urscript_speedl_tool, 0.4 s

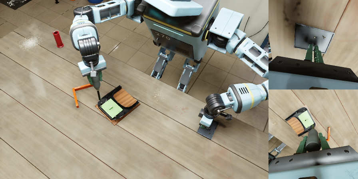R -187 815 664, 0 100 -1, -89 -1 -45, 37. L 354 1045 545, 0 100 1, -52 0 -85, 8. Base. Camera 1062, -1 80 60, 100 1 0

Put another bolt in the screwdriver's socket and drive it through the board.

speedl(in_tool([0.000, 0.000, 0.000, 0.00, 0.00, 0.00]), a=5) # right
rq_move(255) # right
speedl(in_tool([0.004, 0.001, 0.006, 0.00, 0.00, 0.00]), a=5) # left
rq_move(233) # left
set_base([0.000, 0.000, 0.000])
